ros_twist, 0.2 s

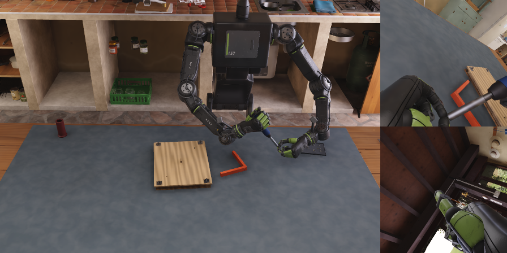R 459 79 290, -53 65 55, 85 40 34, 0, tips 65 95 80, 22 45 72, 5 44 73, -11 41 73, -29 45 71. L 474 155 84, -32 -91 -27, -94 26 23, 0, tips 18 -39 107, 19 -53 108, 7 -44 71, -10 -40 64, -21 -39 58. Base. Camera 1916 -252 1201, -82 0 -57, 0 100 1

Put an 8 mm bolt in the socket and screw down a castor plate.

right_twist: {linear: {x: -0.004, y: 0.001, z: 0.002}, angular: {x: 0.00, y: 0.00, z: 0.00}}
right_gripper: {position: 0.000}
right_thumb: {thumb_x: 0.000, thumb_y: 0.000, thumb_z: 0.000}
right_index: {index_x: 0.000, index_y: 0.000, index_z: 0.000}
right_middle: {middle_x: 0.000, middle_y: 0.000, middle_z: 0.000}
right_ring: {ring_x: 0.000, ring_y: 0.000, ring_z: 0.000}
right_little: {little_x: 0.000, little_y: 0.000, little_z: 0.000}
left_twist: {linear: {x: -0.002, y: -0.003, z: -0.006}, angular: {x: 0.03, y: -0.13, z: 0.15}}
left_gripper: {position: 0.000}
left_thumb: {thumb_x: 0.000, thumb_y: 0.000, thumb_z: 0.000}
left_index: {index_x: 0.000, index_y: 0.000, index_z: 0.000}
left_middle: {middle_x: 0.000, middle_y: 0.000, middle_z: 0.000}
left_ring: {ring_x: 0.000, ring_y: 0.000, ring_z: 0.000}
left_little: {little_x: 0.000, little_y: 0.000, little_z: 0.000}
cmd_vel: {linear: {x: 0.000, y: 0.000}, angular: {z: 0.00}}
